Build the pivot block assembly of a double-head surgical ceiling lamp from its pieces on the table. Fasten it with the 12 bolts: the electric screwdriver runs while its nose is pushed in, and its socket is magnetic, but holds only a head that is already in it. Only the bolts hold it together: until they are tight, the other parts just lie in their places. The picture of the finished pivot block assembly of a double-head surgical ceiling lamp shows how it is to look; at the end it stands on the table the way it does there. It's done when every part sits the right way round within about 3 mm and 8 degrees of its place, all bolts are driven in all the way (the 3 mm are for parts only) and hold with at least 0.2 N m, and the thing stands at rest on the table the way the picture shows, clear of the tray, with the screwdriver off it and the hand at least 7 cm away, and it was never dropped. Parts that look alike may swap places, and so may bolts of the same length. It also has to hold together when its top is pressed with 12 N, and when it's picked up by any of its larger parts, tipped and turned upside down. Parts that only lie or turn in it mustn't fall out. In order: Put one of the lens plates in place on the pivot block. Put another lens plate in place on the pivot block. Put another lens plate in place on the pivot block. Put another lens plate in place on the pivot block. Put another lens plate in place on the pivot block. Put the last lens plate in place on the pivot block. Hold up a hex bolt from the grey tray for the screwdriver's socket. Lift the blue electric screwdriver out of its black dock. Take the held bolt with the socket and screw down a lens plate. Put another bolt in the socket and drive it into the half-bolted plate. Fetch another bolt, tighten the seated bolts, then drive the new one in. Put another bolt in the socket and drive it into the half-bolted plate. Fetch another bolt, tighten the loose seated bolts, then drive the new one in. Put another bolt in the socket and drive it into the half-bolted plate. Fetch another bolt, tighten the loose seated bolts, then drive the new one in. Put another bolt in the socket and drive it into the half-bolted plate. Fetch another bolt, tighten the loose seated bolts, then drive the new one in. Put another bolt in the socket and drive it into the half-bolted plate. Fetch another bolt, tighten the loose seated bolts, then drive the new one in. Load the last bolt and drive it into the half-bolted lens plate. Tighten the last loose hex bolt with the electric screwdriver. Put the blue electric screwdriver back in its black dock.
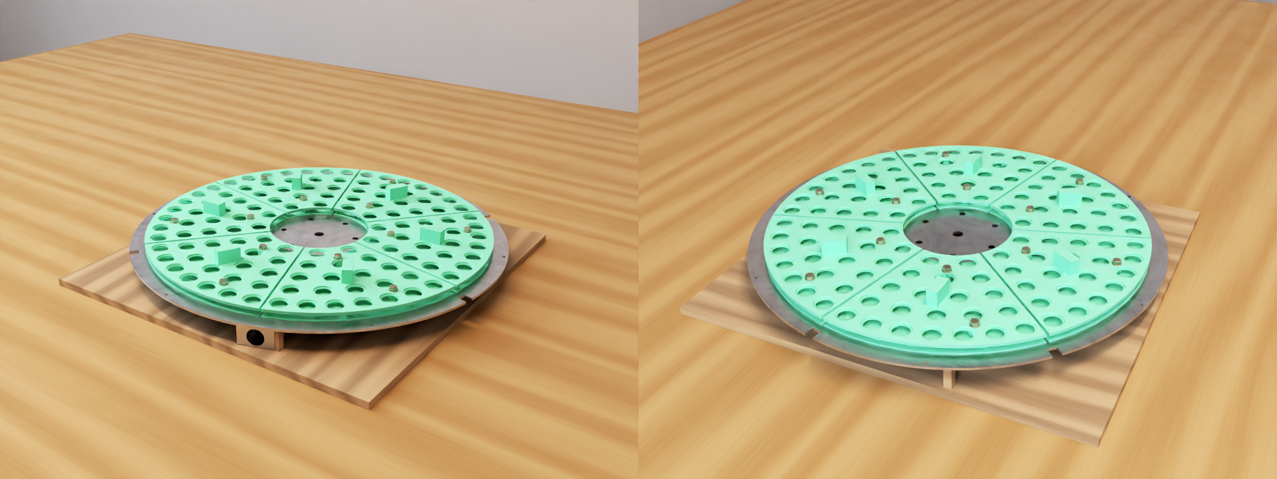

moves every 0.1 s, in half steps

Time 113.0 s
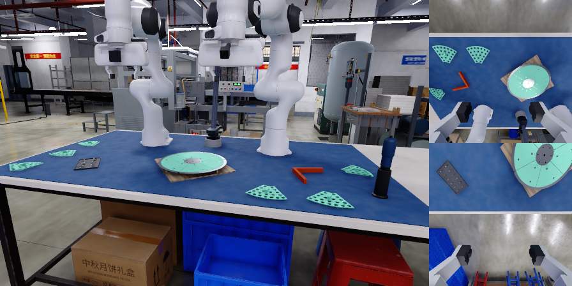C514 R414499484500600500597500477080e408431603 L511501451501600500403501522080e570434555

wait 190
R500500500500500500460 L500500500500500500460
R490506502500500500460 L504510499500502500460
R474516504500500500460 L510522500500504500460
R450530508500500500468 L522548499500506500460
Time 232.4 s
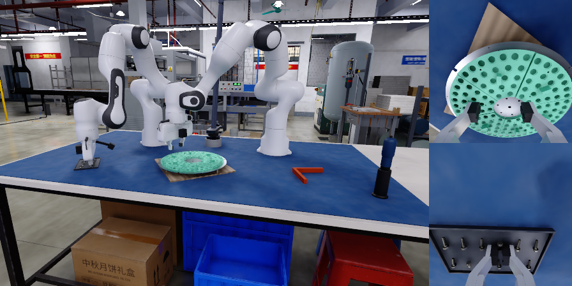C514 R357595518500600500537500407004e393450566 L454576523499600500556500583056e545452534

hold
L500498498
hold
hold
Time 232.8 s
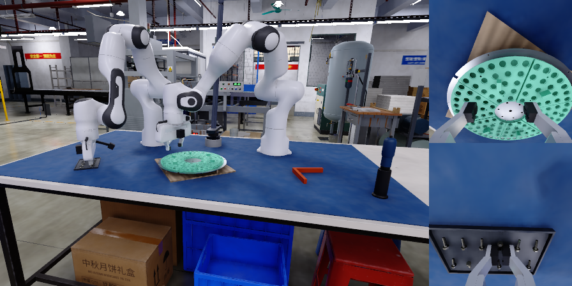C514 R358595517500600500537500407004e393450566 L453577524500600500557500582064e544453534

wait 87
R500500500500500500495 L502500500
L513498495500498500500
L528492487500492500500
R500502500 L552484477500486500500
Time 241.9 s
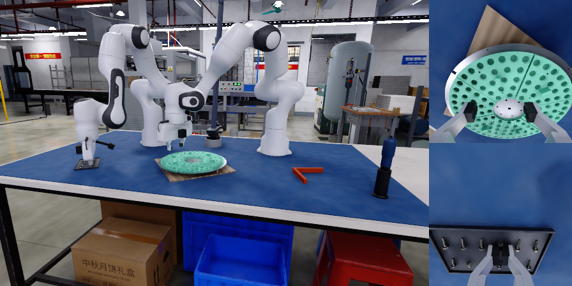C514 R358595517500600500537500407002e393450566 L455576523500600500555500584064e546452535

L575478471500480500500
L590476466500478500500
L594474465500476500500
L596474462502474500500
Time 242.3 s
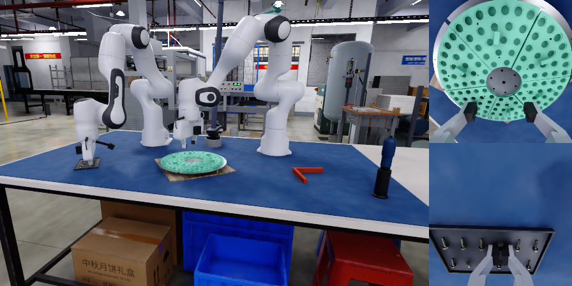C514 R358595517500600500537500407002e393450566 L473571516499600499541501591064e557443541

L594474463501476498500
L595474460501476498500
L596474462501476498500
L598474462500474498500
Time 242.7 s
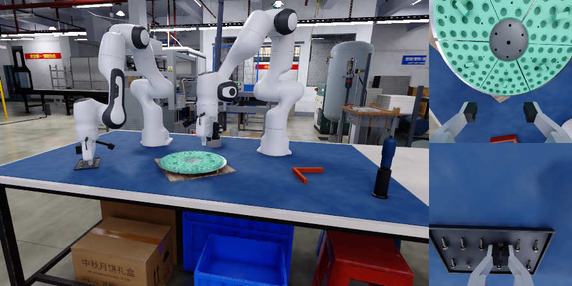C514 R358595517500600500537500407002e393450566 L493565507500600500523500597064e565435554

L596472462500474498500
L596472462500476500500
L596472462500476500500
L598474462501474498500
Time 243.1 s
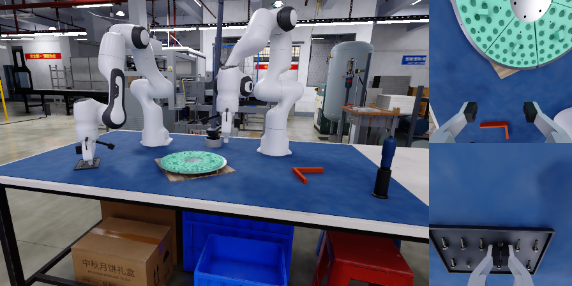C514 R358595517500600500537500407002e393450566 L514559498499600500505500600064e568432568

L596474462501474498500
L596474464500476498500
L596472464500476498500
L596474464500474498500
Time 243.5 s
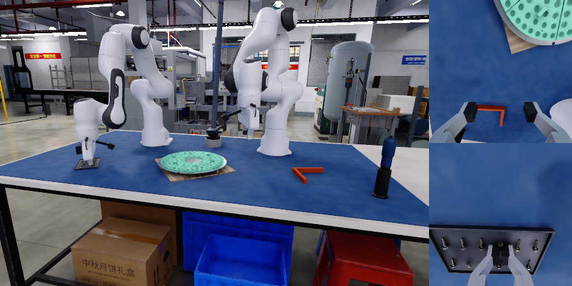C514 R358595517500600500537500407002e393450566 L534554490500600500486500599064e570431576

L596474462500474498500
L596476462500476498500
L594474463500476498500
L594474463500476500500e501500498
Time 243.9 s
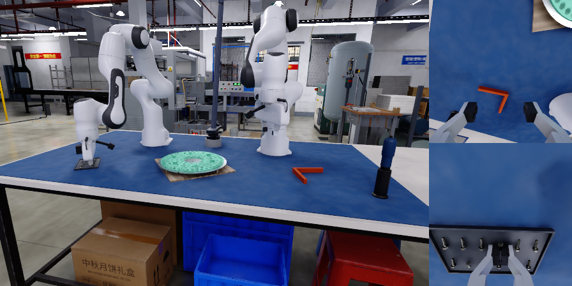C514 R358595517500600500537500407002e393450566 L555549482500600500468500595064e572431578

L594474463500474500500
L596476462501474498500
L596476462501476498500
L596474464500476498500
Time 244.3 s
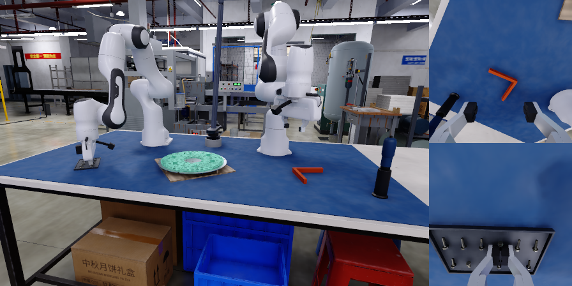C514 R358595517500600500537500407002e393450566 L575543473500600501451499587064e574431575

L596474464500476498500
L596472462500476498500
L595474460500474500500
L595476460500474500500
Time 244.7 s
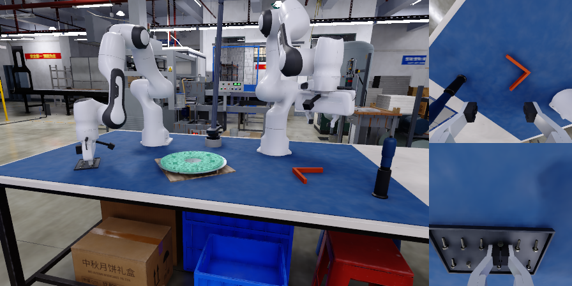C514 R358595517500600500537500407002e393450566 L596537465500600500436500576064e579431569

L596482462500476498500
L598488462500476498500
L598496462500474498500
L596500462500474500500
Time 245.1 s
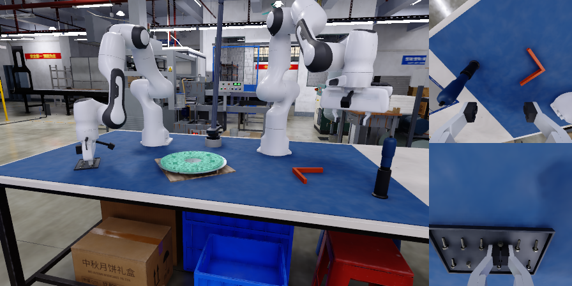C514 R358595517500600500537500407002e393450566 L617535456500600501422500563064e586432560

L592498463498476500500
L587498467498478499500
L577498471500480498500
L562498477500484498500
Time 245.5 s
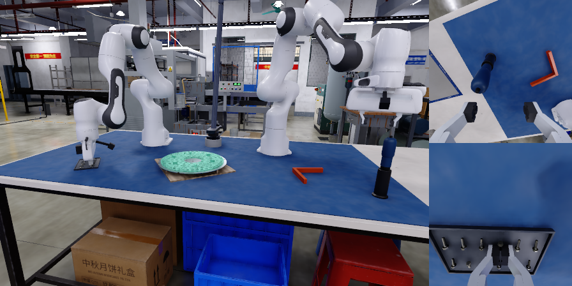C514 R358595517500600500537500407002e393450566 L636534448500600501413500549064e594436550

L547498482500488498500
L530498487500492500500
L517498492
L507498496
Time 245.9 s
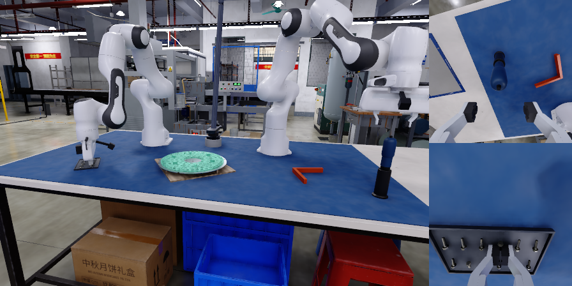C514 R358595517500600500537500407002e393450566 L643534445500600501410499543064e598438547

hold
hold
hold
L500500500
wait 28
R500494500 L500504500
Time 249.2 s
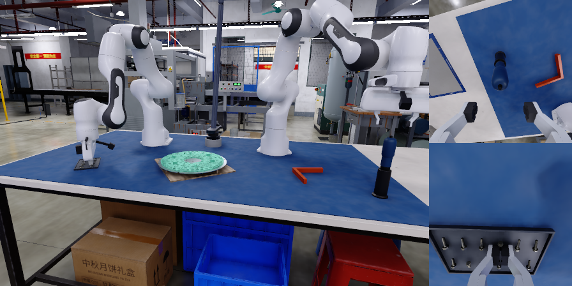C514 R358595517500600500537500407002e393450566 L643534445500600501410500543064e598438547

R500480500 L500516498
R503464497500500498500 L500530498
R516458496504500491500 L500546500
R530460495508502484500 L500552500
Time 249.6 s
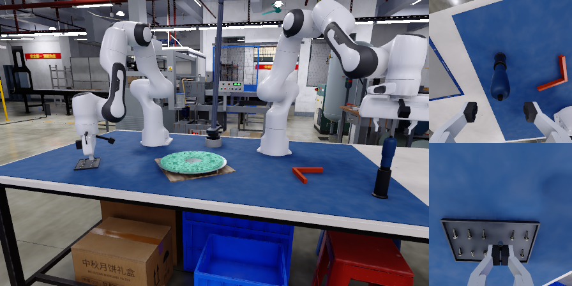C514 R360587517504600502537500407002e395446570 L643541445500600501410500543064e599439544

R545464491510502475500 L500554500e521512485
R556468486512502466500 L500548500
R560474485514504464500 L502538500
R560478485516504463500 L500526500
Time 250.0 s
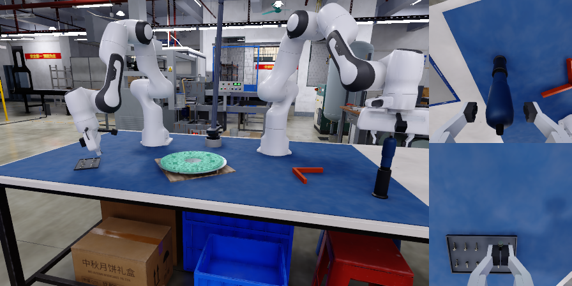C514 R370582515524597509535500406002e395443575 L643550445500600501410500543064e603441541

R562482483513504462500 L502518500
R560486483513504462500 L498512500500498500460
R558486484513504462500 L500506500500498500460
R560486483513504462500 L500500500500500500460
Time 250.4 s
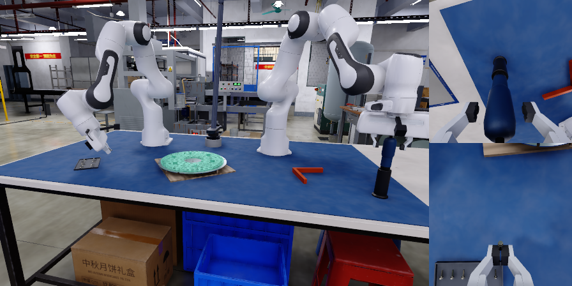C514 R383578511549586517533500405002e393445572 L643553445500600501409500542059e603442540

R560488483513504462500 L500500500500500500460
R560488483513504462500 L500498500500500500460
R558488484511504460500 L500500500500500500490
R558486484511504460500 L500500500500500500490
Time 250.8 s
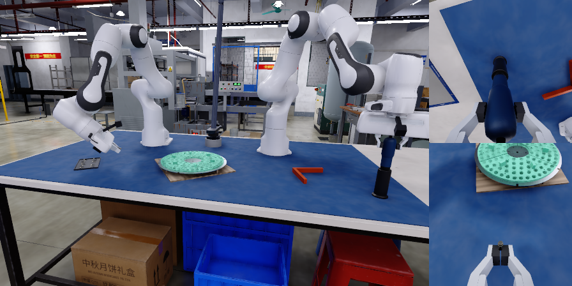C514 R395576508570568522530500405002e391449567 L643553445500600501409500543036e603442540

R558486484513504462500 L500500500500500500490
R557486482511504462500
R558488484511504462500
R556488484511506462500
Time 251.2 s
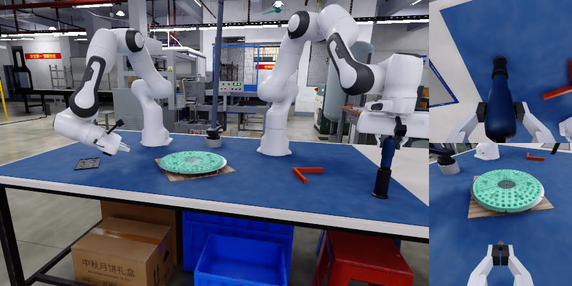C514 R409572504587541525528500404002e387455561 L643553445500600501410500543036e603442540

R554488487510504465500
R548488493509504469500
R543490500506502476500
R534494506506502482500
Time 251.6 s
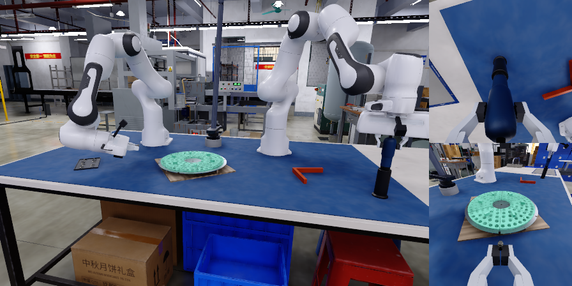C514 R419570503594522526526500403002e385461557 L643553445500600501410500543036e603442540

R524498506503502487500
R513500503
R504498501501500498500
R502498500
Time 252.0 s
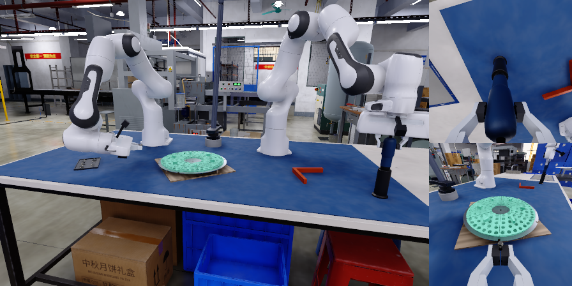C514 R422570503595517525525500403002e384462556 L643553445500600501409500543036e603442540

hold
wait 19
L500496500
L500490500
L500478500
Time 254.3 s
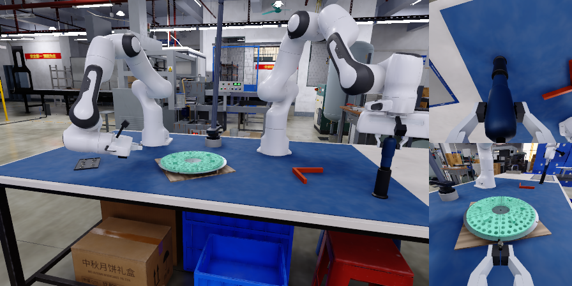C514 R422570503595517525525501403002e384462556 L643552445500600501409500543036e603442540

L500462498
L501448498
L500438500
L500432502
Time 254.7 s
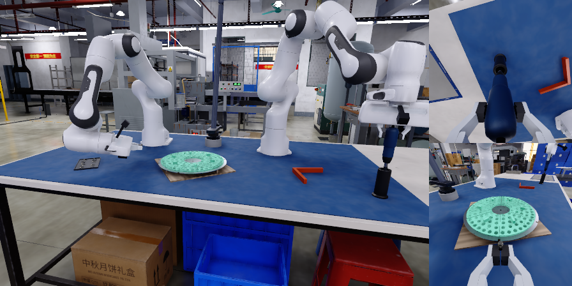C514 R422570503595517525525501403002e384462556 L643544445500600501409500543036e600439544

L500430500
L501432498
L500434498
L498440500
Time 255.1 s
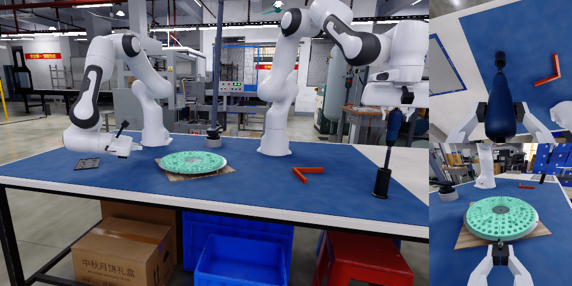C514 R422570503595517525525501403002e384462556 L643528445500600501409500542036e597437548

L490450502500502500500
L473468507500504500500
L444484514500508500500
L420494519500512500500
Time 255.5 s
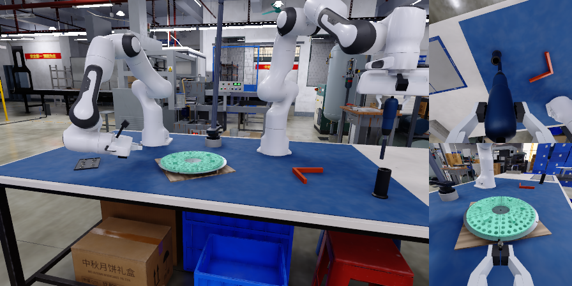C514 R422570503595517525525501403002e384462556 L637521447500600501411500545036e593435553

L405496523500514500500
L401498524500514500500
L399498525500514500500
L399496526502514500500
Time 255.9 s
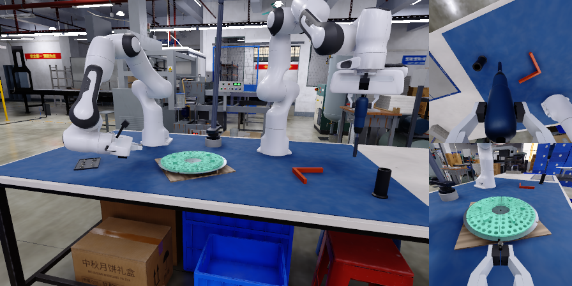C514 R422570503595517525525501403002e384462556 L616521452500600500416500554036e584432562

L397494525502516500500
L397496525500516502500
L399498525500514502500
L399498525500514500500
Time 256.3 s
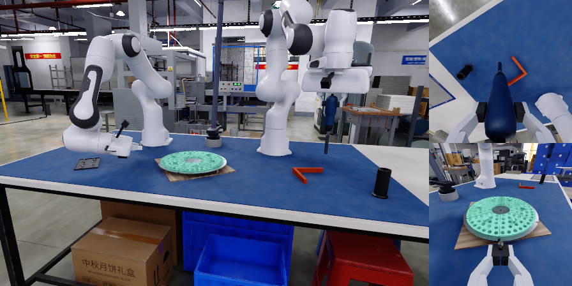C514 R422570503595517525525501403002e384462556 L594520458501600500423500563036e578431571

L397496525500516500500e469500534
L397496525500516500500
L398496523500514502500
L398496523500514502500
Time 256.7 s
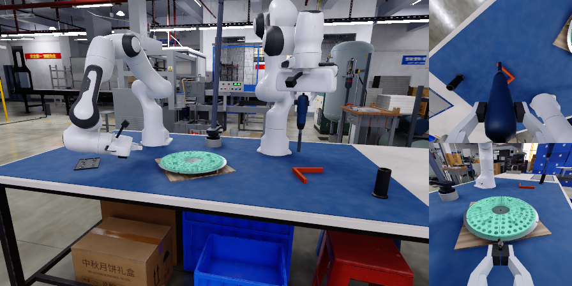C514 R422570503595517525526501403002e384462556 L572520464501600500430500572036e572431578

L398496523500514500500
L398498523500514500500
L398498523500516502500
L400496522500516502500
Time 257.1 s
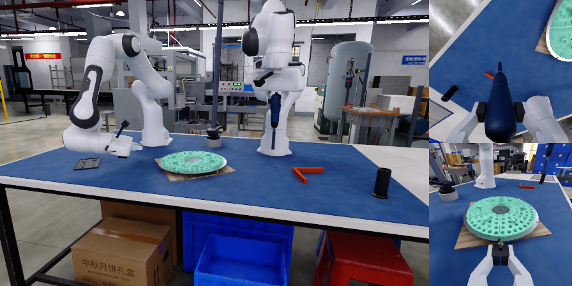C514 R422570503595517525526501403002e384462556 L550520469501600500439500579036e570431582

L398496523500514500500
L397498525500514500500e488502501
L397498525500516500500
L399498525500516502500
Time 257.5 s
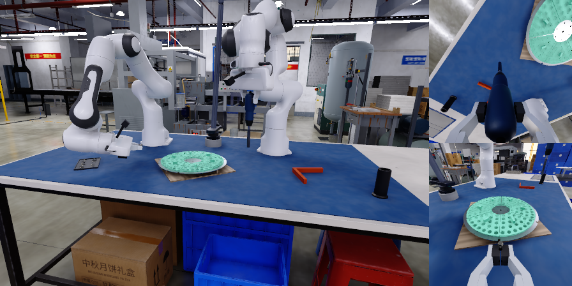C514 R422570503595517525525501403002e384462556 L528519475501600500448501585036e569432582

L398496523500514502500
L399496525500514500500
L399498525500516500500
L399500525500516502500
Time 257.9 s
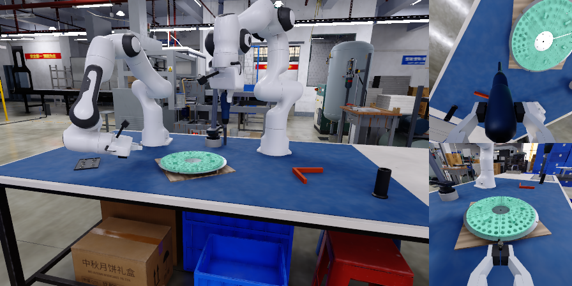C514 R422570503595517525526501403002e384462556 L509519480501600500456500590036e568432577

L399498525500514502500
L399496525500514502500
L399496525500516502500
L398498523500516500500
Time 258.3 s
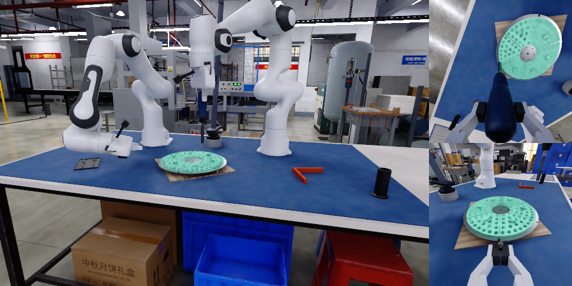C514 R422570503595517525526501403002e384462556 L487519486501600500466500594036e567432567

L397498523500514500500
L397498525500514502500
L397498525500514502500e481528420
L397498525500516502500
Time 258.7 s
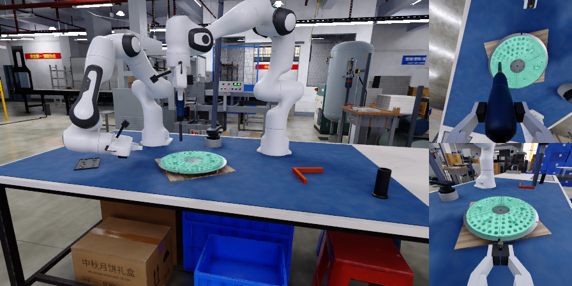C514 R422570503595517525525501403002e384462556 L462519492501600500478500598036e563437550

L399500525500516502500
L399500526500514502500
L401500524500514500500
L409498522500514500500
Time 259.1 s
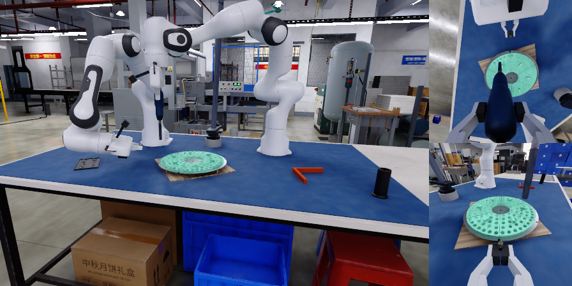C514 R422570503595517525525501403002e384462556 L443519497501600500487500599036e552447537

L422498519499510502500
L436500516499508502500
L450508514
L462512511
